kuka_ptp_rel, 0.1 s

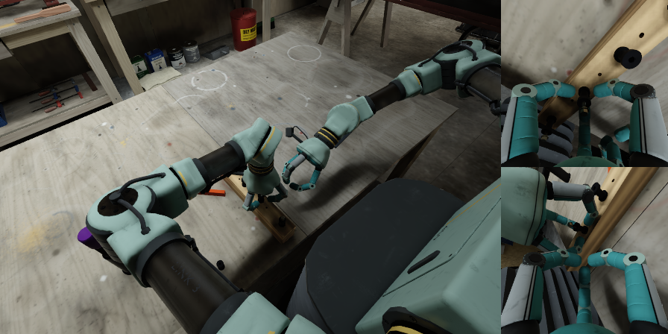R joints 76 49 -108 113 -58 25 -75, 409 -49 92, -1 85 -53, 0 -53 -85, 12, tips 0 -14 132, 12 7 133, -12 7 133. L joints 79 18 -96 106 -134 101 40, 429 25 62, 0 0 -100, 95 -30 0, 30, tips 0 23 132, 20 -12 132, -20 -12 132. Torso joints 340. Base. Camera 151 245 661, 51 -35 -78, -61 -79 -5

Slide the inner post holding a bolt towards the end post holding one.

L: GRIP(22.7)
L: SET_thumb({thumb_x 0.0, thumb_y -2.0, thumb_z 0.0})
L: SET_index({index_x -1.9, index_y 1.0, index_z 0.0})
L: SET_middle({middle_x 2.0, middle_y 1.1, middle_z 0.0})
